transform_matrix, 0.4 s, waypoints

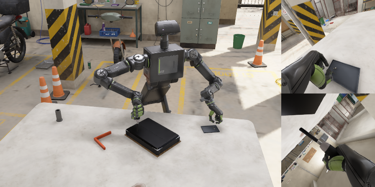R 499 -418 234, 57 -82 2, 82 57 0, 0, tips 35 63 103, 20 37 69, 5 34 70, -9 31 64, -22 32 60. L 500 199 35, 23 -19 -95, -82 -57 -8, 2, tips 18 -35 106, 18 -60 108, 6 -43 74, -10 -40 66, -21 -39 60. Base. Camera 1859 -812 1147, -84 28 -47, 32 95 -1
right matrix: 0.010 0.819 0.573 0.499 -0.018 0.574 -0.819 -0.418 -1.000 -0.002 0.020 0.234; gripper: 0.000; thumb: 0.035 0.063 0.103; index: 0.020 0.037 0.069; middle: 0.005 0.034 0.070; ring: -0.009 0.031 0.064; little: -0.022 0.032 0.060
left matrix: 0.523 -0.821 0.229 0.500 -0.802 -0.565 -0.194 0.199 0.289 -0.082 -0.954 0.035; gripper: 0.002; thumb: 0.018 -0.035 0.106; index: 0.018 -0.060 0.108; middle: 0.006 -0.043 0.074; ring: -0.010 -0.040 0.066; little: -0.021 -0.039 0.060
base: 0.000 0.000 0.000

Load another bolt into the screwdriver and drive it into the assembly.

right matrix: 0.007 0.819 0.573 0.499 -0.014 0.573 -0.819 -0.418 -1.000 -0.002 0.015 0.234; thumb: 0.035 0.065 0.102; index: 0.019 0.045 0.058; middle: 0.005 0.046 0.060; ring: -0.009 0.041 0.048; little: -0.021 0.041 0.052
left matrix: 0.527 -0.818 0.229 0.502 -0.799 -0.569 -0.193 0.198 0.288 -0.082 -0.954 0.033; middle: 0.006 -0.043 0.073; ring: -0.010 -0.040 0.065; little: -0.021 -0.039 0.059
